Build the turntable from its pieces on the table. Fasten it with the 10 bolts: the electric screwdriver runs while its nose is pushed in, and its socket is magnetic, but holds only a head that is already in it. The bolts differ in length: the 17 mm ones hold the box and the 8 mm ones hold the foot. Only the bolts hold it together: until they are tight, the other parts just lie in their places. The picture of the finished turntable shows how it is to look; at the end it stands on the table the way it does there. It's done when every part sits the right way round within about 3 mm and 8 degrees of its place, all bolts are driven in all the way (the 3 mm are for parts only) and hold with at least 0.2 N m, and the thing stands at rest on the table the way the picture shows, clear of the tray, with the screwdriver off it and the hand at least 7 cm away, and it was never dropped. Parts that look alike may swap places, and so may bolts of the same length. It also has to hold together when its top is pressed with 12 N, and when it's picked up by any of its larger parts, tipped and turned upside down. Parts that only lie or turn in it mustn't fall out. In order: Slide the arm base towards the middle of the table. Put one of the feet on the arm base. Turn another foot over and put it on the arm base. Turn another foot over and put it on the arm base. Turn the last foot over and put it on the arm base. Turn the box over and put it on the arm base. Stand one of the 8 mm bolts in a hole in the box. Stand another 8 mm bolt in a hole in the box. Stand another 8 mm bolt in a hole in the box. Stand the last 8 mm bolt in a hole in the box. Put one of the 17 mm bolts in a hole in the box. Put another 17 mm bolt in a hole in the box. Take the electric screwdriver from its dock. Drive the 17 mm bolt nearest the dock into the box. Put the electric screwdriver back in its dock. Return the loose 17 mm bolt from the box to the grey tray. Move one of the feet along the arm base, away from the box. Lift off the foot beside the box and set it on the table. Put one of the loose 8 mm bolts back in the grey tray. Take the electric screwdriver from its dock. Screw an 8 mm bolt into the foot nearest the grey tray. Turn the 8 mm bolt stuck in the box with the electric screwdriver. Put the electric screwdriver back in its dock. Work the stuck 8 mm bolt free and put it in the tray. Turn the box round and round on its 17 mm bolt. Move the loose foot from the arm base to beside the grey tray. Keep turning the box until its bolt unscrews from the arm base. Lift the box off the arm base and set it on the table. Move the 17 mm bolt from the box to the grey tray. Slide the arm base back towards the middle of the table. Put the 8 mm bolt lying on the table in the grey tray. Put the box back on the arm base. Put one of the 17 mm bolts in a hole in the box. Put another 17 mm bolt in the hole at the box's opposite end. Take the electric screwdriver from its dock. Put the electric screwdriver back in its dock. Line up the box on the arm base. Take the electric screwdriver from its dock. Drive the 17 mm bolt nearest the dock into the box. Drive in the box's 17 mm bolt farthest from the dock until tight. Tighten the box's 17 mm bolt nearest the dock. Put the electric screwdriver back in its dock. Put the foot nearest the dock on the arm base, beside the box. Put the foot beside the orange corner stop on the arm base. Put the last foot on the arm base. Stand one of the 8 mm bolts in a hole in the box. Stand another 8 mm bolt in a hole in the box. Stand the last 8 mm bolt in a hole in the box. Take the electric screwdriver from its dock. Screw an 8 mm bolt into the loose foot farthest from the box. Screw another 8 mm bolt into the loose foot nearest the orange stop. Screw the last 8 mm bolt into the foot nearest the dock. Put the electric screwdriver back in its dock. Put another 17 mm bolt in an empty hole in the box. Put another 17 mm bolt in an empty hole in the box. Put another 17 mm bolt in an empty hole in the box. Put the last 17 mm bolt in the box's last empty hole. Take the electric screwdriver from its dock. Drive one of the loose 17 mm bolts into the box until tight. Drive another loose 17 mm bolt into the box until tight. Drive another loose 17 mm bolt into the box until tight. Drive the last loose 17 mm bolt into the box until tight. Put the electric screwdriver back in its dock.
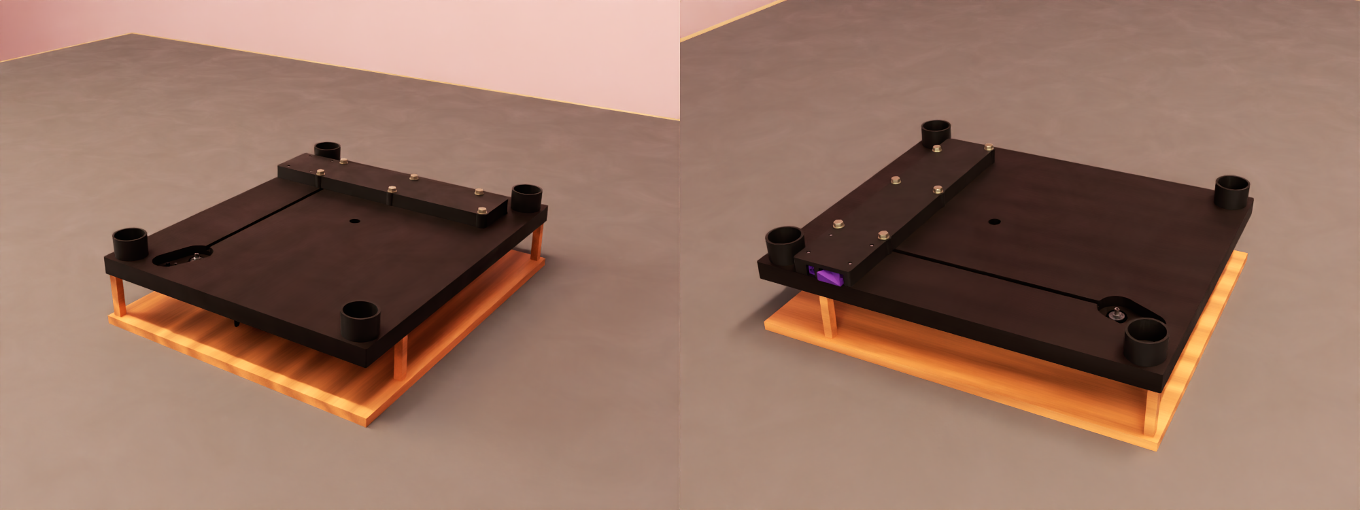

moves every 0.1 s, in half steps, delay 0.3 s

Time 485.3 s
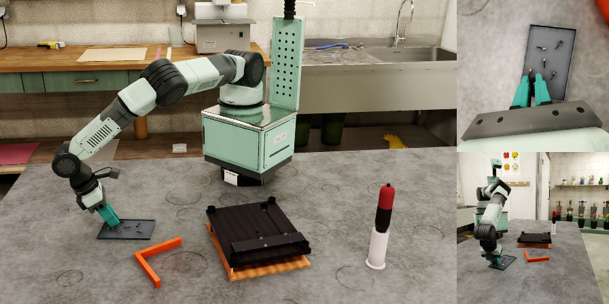C524 R423678520541590513530500405014e463578533

hold
hold
hold
hold
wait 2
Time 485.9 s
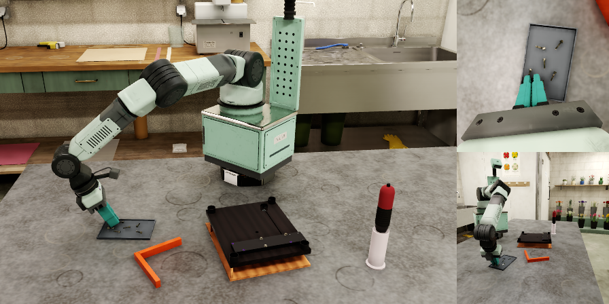C524 R423678520541590513530500405006e463578533

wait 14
R500498500500506500500
R502484499499524503500
R505476497499544503500
R509482495498560501500
R508500498500562500500e500480504
R504516500501548497500
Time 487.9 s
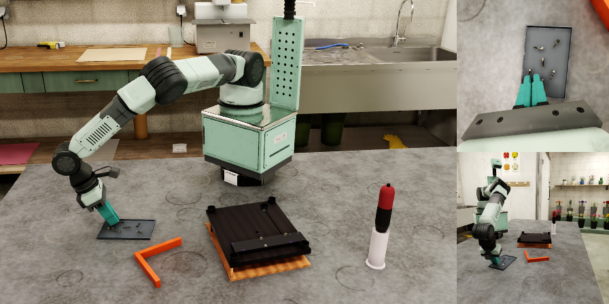C524 R424675519542591506514500401006e463574534

R502522499501526497500
R500516500499512498500
R499504498
hold
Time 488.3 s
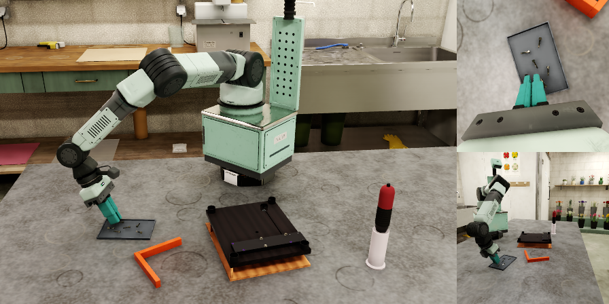C524 R425678519542590492480500402006e462572534

hold
hold
hold
hold
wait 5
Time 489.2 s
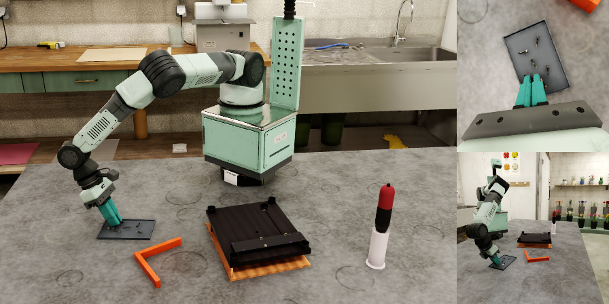C524 R425678519542590491479500402006e462572535

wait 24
R500500500500500500514
R500500500500500500506
hold
hold
hold
hold
hold
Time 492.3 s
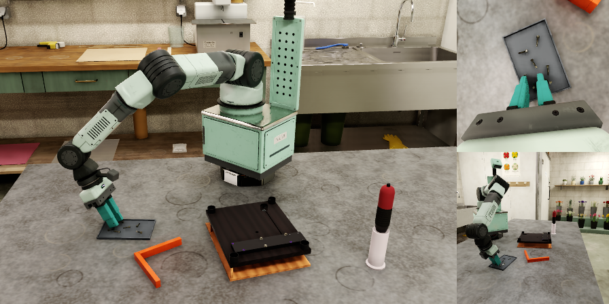C524 R425678519542590491479500402012e462572535

hold
hold
R500496500
R500490500
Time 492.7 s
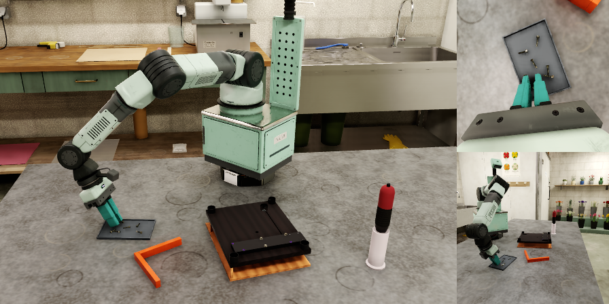C524 R425678519542590491479500402012e462572535

R500482500
R500476500509498504500
R502470499523496508500
R501472497522494494520
R497480499505498468500
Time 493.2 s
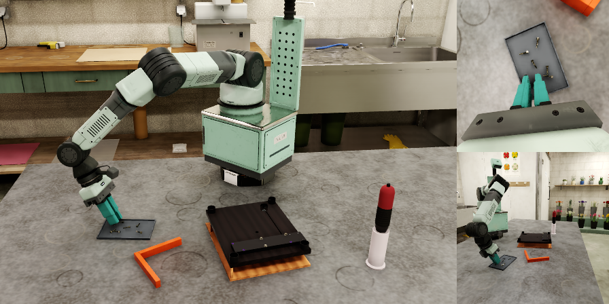C524 R425674519541591493479502402012e463570534

R493490504487504445500
R493498504475508436500
R495504503472508442500
R497510502474508455500
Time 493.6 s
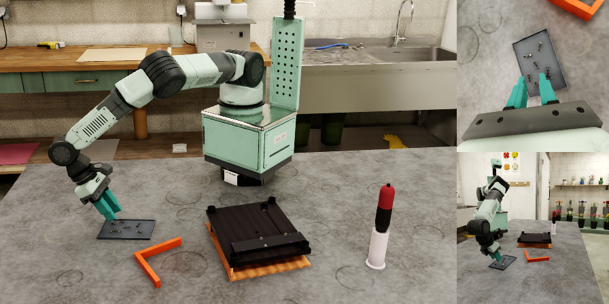C524 R424670519557582499482510402032e456576538

R498510501483506470500
R498508501
hold
R500500500
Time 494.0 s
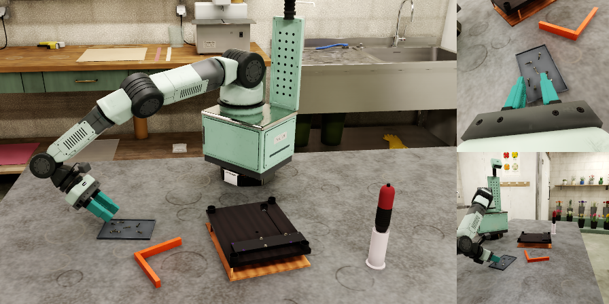C524 R423671519580557484480501402032e442595554

hold
hold
hold
hold
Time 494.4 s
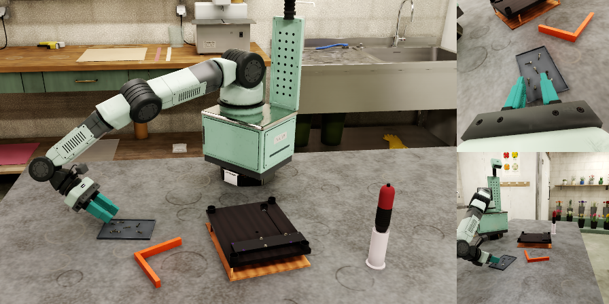C524 R423672519580557483479500402032e441597555

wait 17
R500500500500500500482
R500508500500498500500
R502518499500496500500
R503522501
R500518500
R498514501
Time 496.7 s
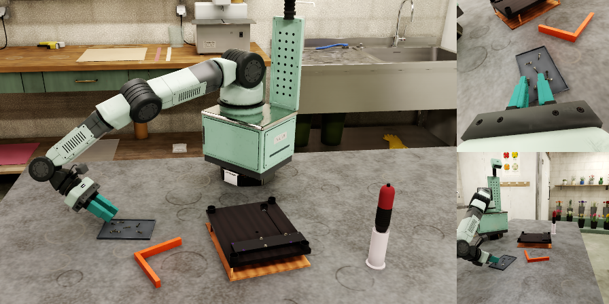C524 R423673519581557484480500402014e441599556

R500510500
hold
hold
R500502500500500500486
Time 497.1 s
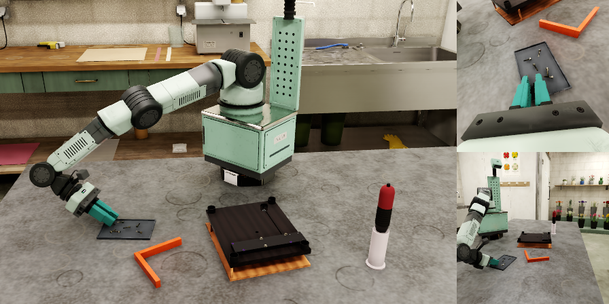C524 R423676519581557485481501402014e441603557

hold
hold
hold
hold
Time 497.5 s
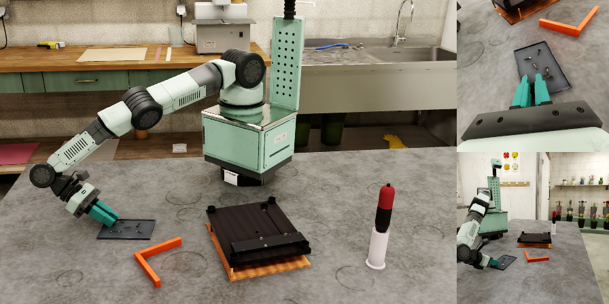C524 R423676519581557485481500402007e441603557

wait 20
R501498502
R501490502
R505478497
R515464489505500502500
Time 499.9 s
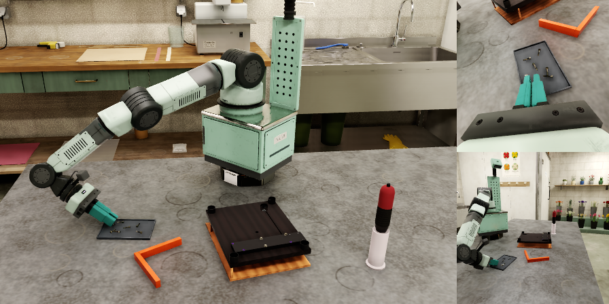C524 R423676519581557485481500402006e441603557

R534460479515500506500e536430441
R559466467526500510500
R578476456533502514500
R585482452538504518500
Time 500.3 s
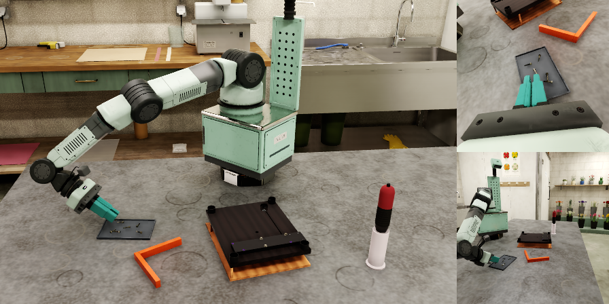C524 R427670517580559487481504402006e444593550

R585484452540504521500
R585484455542506527500e609450429
R584484453542508529500
R584486453539510533500
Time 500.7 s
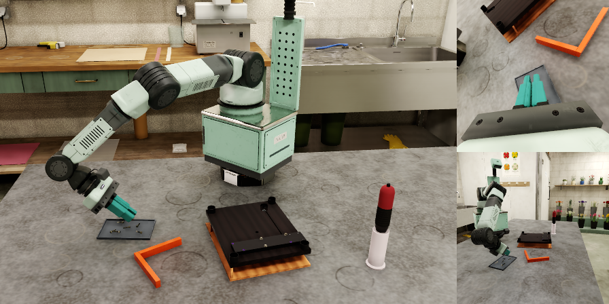C524 R444666508572569502476527407006e462578534

R584486453537512537500
R585486452535514542500e637476462
R581486457531516542500
R586486454526516545500
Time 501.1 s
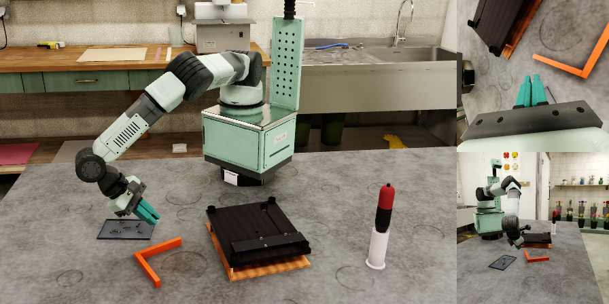C524 R461663498555582519461545420006e487569522

R581486457521518546500
R584488453515518547500e628502499
R585486452511520549500
R588486453506520547500
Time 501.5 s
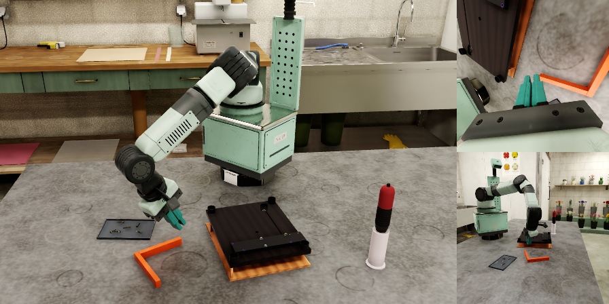C524 R478660489530590531438543434006e514566518

R587486451502518545500
R587486451498518540500
R586486454496516537500e581526521
R579488458494514531500
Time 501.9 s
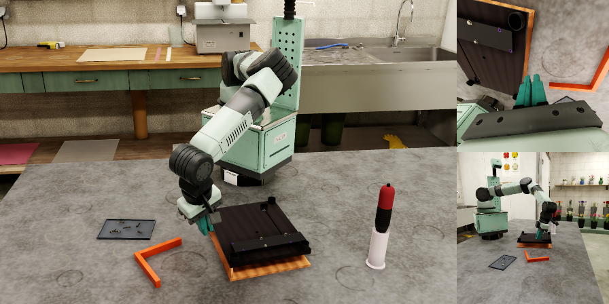C524 R496657479503594534419522446006e537568520

R572496464495510524500
R550510474494508515500
R531516485496504509500
R510512494
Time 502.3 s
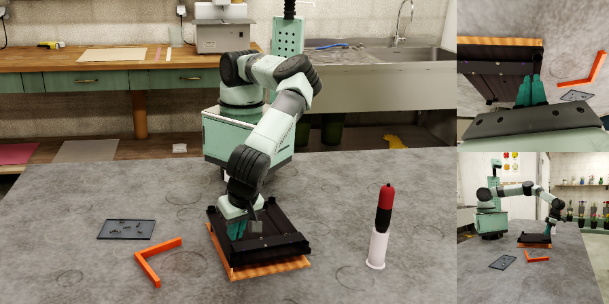C524 R512655471485594531411501454006e551574524

hold
hold
R500500500
hold
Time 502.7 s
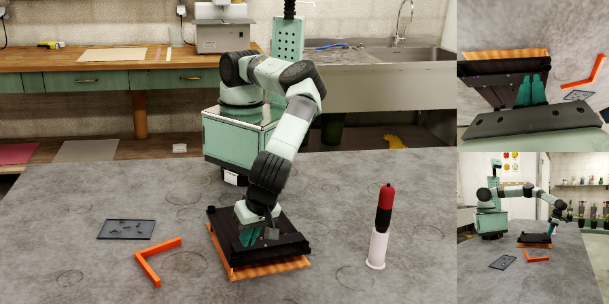C524 R516657469482594530411497455006e553576524

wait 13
R500508500
R497518499497500499500
R497522499
R499520498
R500518500
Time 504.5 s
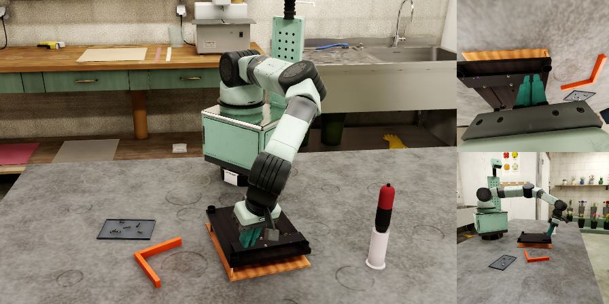C524 R516660468482594529411497455006e552577524

R500516500
R500512500
hold
R500504500
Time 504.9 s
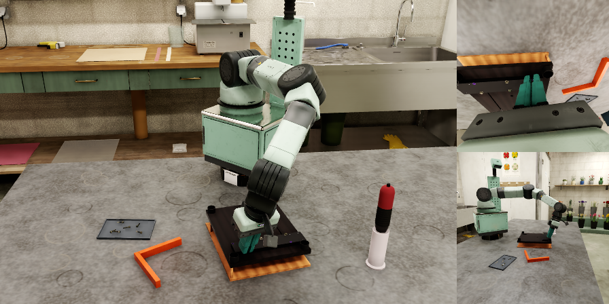C524 R516663469482594529410497456006e552579524

R500502500
hold
hold
hold
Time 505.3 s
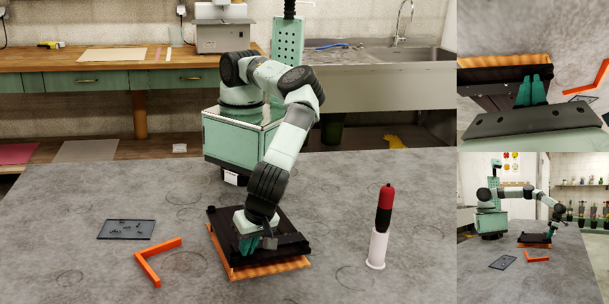C524 R516664468482594529410497456006e552580524

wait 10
R500500500499502498500
hold
hold
R500502500
R500504500
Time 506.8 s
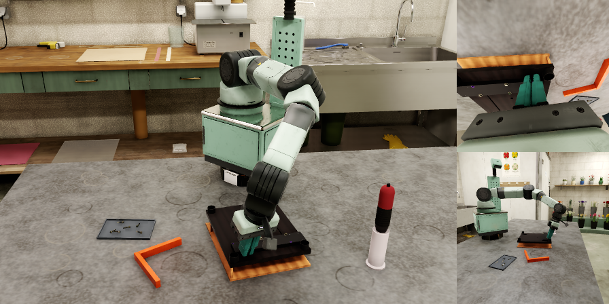C524 R516664468483594529410497456006e552579524

R500506500
hold
hold
hold
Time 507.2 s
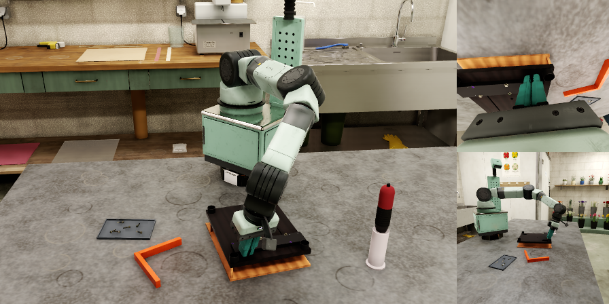C524 R516665468483594529410497456006e552580524

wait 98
R500500500500500500514
R500500500500500500505
hold
hold
hold
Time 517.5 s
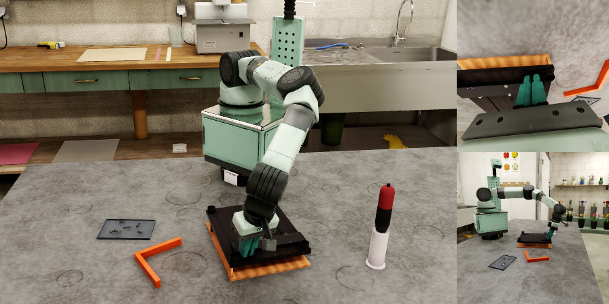C524 R516665468483594529410497456013e552580524

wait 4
R500496500
R500492500
R500484500
R500480500e506492503
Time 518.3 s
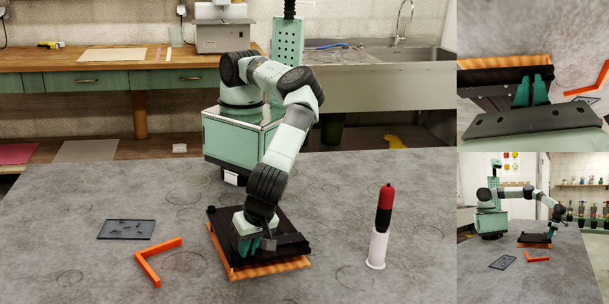C524 R516665468483594529410497456011e552580524

R500476500
R497476502500498500500
R484474509501484497500
R470476519504468495521
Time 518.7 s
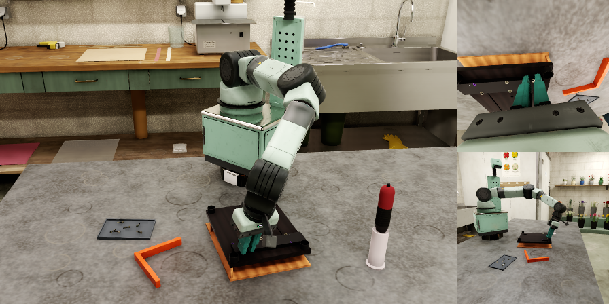C524 R516661468483594529410497456011e553578524

R455490530509448495500
R446504535512434493500
R445512538515426494500e511484508
R450514537518426495500
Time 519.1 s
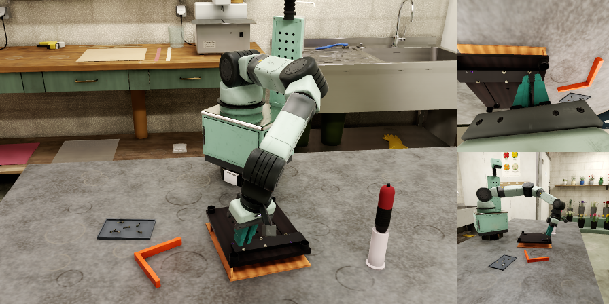C524 R512656471481594527418500443018e554572526

R453512535520426495500
R454510533522426494500
R456510532525428495500
R457510533528430496500
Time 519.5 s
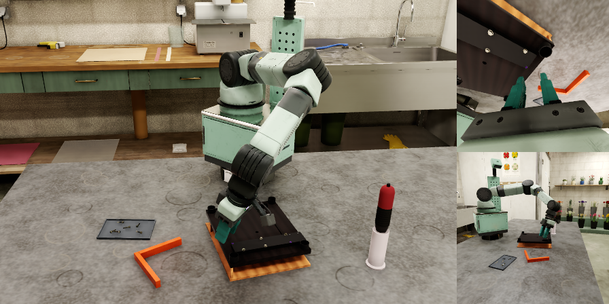C524 R500659480471592525463513408032e555568527

R456510532529432495500
R456510532532430496500e492494498
R456508532535432497500
R455508530536432496500
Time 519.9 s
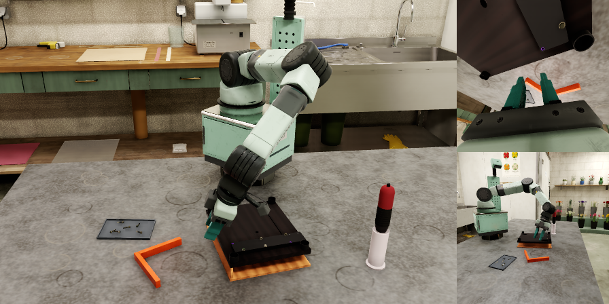C524 R490661486462589525513532406032e554565527

R454506528538436495500
R454506528541438495500
R455506526543438494500
R452506525546438492500
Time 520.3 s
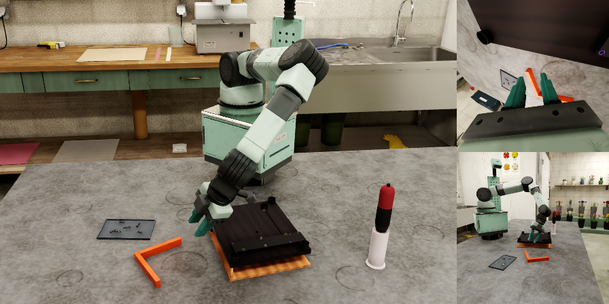C524 R482663492454585526550549429032e551563526

R451504523546440492500
R453504522549444493500e479510491
R451502523551444492500
R450504521552446491500
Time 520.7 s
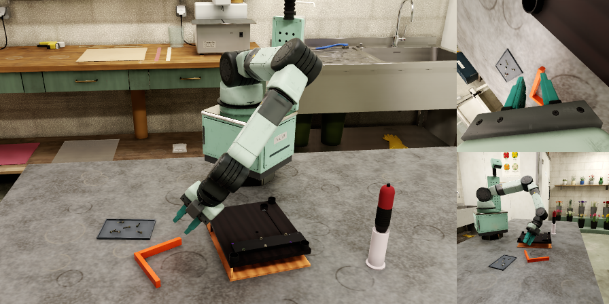C524 R471664498445578529577562481032e546563524

R448506522553448488500
R448508522557450486500
R447508520557452486500
R445508520557454486500
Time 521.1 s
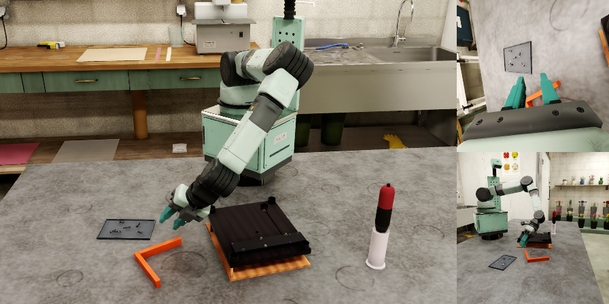C524 R462665502438571533578555528032e540565521

R438510524558456486500e458530487
R439516523556460485500
R453524518544470489500
R469528510528482493500
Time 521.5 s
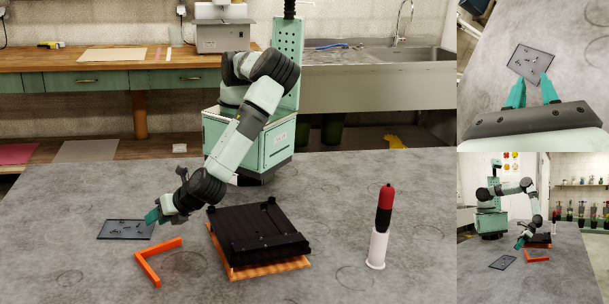C524 R451666506433563539566527570032e531569519

R485520506514490497500
R495508503503496498500
hold
hold
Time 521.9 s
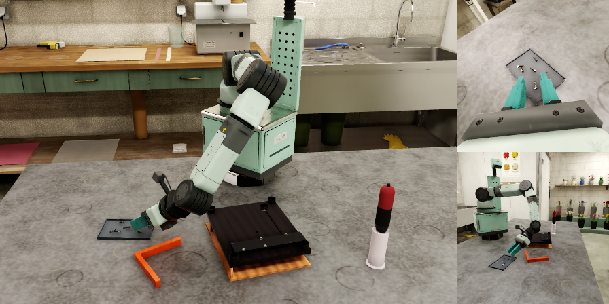C524 R442671509430557543552500585032e525576517

hold
hold
hold
hold
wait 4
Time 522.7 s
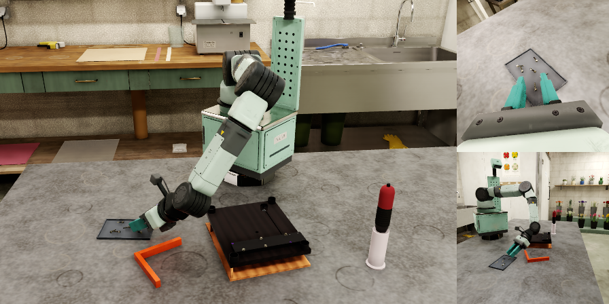C524 R442672510430557542551499586032e525576517

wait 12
R502504499500500500482
R503514501
R504520500
R503520501500498500500
R500518500
R500512500
hold
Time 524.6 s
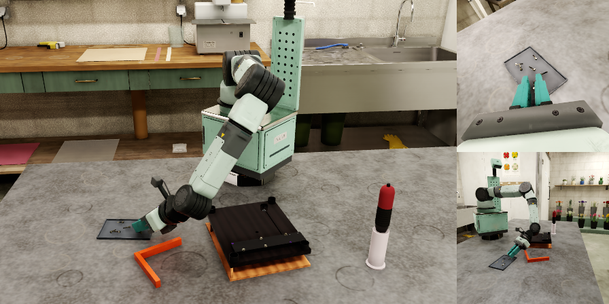C524 R442675510430557542551499586014e525578517

R500502500
R500502500500500500486
hold
hold
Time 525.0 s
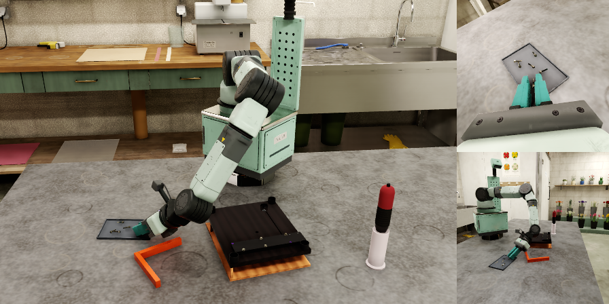C524 R442676510429557542551500586014e525580517

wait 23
R500498500
R500488500
R503470501501498497500
R510448497503494494500
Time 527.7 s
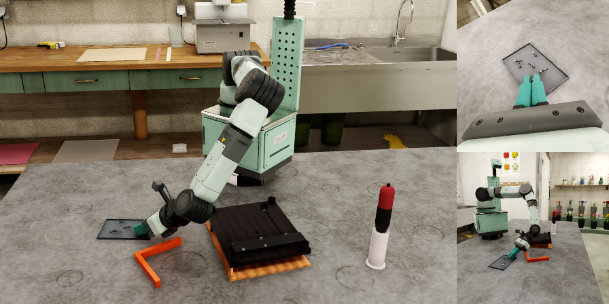C524 R442676509429557542550500586006e525580517

R521428493506488485500
R535414489510480476500
R553412484515472469500
R571424479519466464500
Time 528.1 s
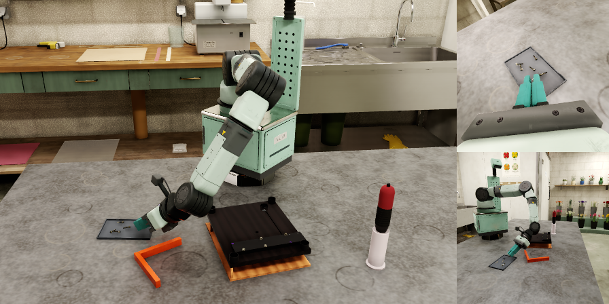C524 R444669509430559540548497588006e526569518

R586440474521462460500
R594458472522458458500e486418540
R601472468525452454500
R606482468525448451500
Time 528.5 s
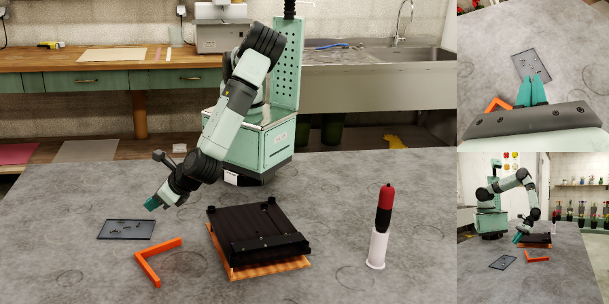C524 R456652505437570533525478594006e525544526

R603490467526448453500
R602496465526446453500
R602500465526444453500
R601502468525442451500
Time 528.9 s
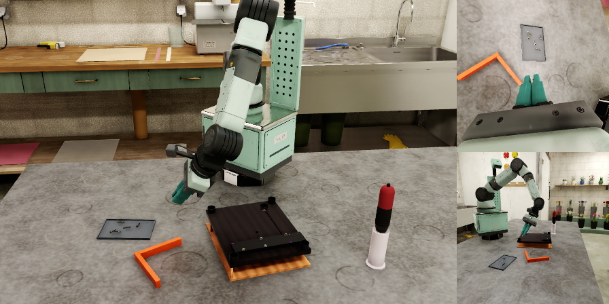C524 R477646499452583527482461590006e520533532

R603502467526442453500e475518489
R605502466526442453500
R607504465526444456500
R605506466524446457500
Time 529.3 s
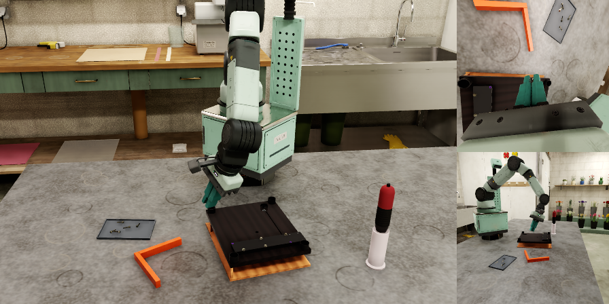C524 R498646492471591528436460565006e513534532

R608510467523448459500
R608514467521452463500
R604524469518458467500
R593536470516466471500
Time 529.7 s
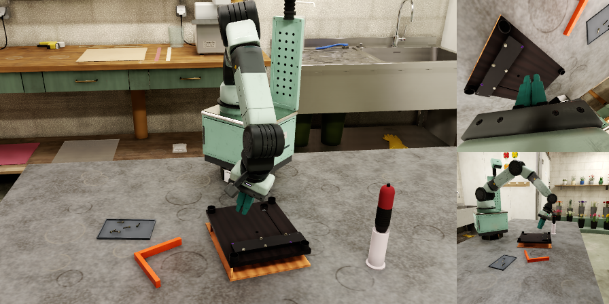C524 R522647484488592537405479523006e512544526

R571544479512476480500
R545546486508484486500
R525536491503490494500
R507518496501496497500
